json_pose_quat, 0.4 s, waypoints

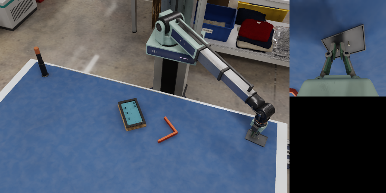R 501 654 19, -6 3 -100, 49 87 0, 12. Base. Camera 1594 343 1390, -63 -21 -75, -33 95 1
{"arm": {"position": [0.501, 0.654, 0.019], "rotation": [0.030, -0.254, -0.967, -0.006], "gripper": 0.012}, "base": [0.000, 0.000, 0.000]}

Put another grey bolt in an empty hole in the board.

{"arm": {"position": [0.503, 0.651, 0.032], "rotation": [0.033, -0.256, -0.966, -0.006], "gripper": 0.006}}
